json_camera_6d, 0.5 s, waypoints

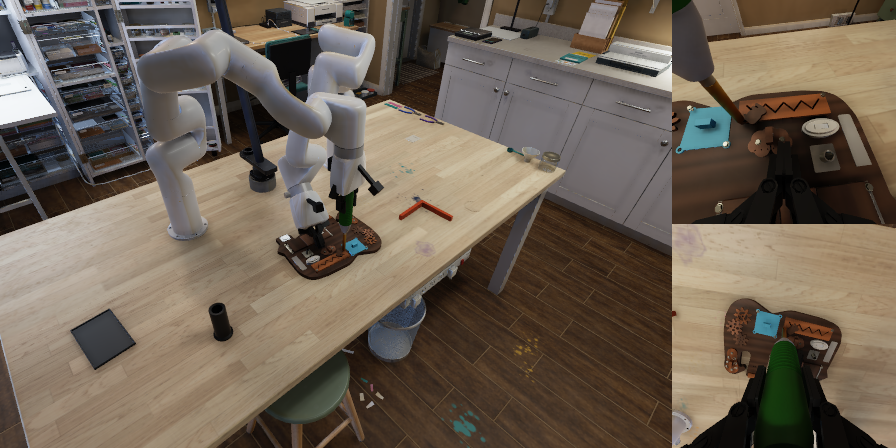R 28 -64 1061, -2 78 63, -65 47 -60, 37. L -52 50 1183, 36 93 -11, -87 29 -39, 0. Camera 826, 2 -78 -63
{"right": {"position": [0.028, -0.064, 1.061], "rotation": [0.764, 0.417, -0.493, -0.645, 0.470, -0.603], "gripper": 0.037}, "left": {"position": [-0.052, 0.050, 1.183], "rotation": [0.329, -0.239, -0.914, -0.874, 0.290, -0.391], "gripper": 0.000}}

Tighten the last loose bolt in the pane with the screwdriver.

{"right": {"position": [0.028, -0.069, 1.055], "rotation": [0.763, 0.417, -0.493, -0.646, 0.472, -0.600], "gripper": 0.000}, "left": {"position": [-0.052, 0.058, 1.190], "rotation": [0.333, -0.228, -0.915, -0.875, 0.286, -0.390], "gripper": 0.000}}
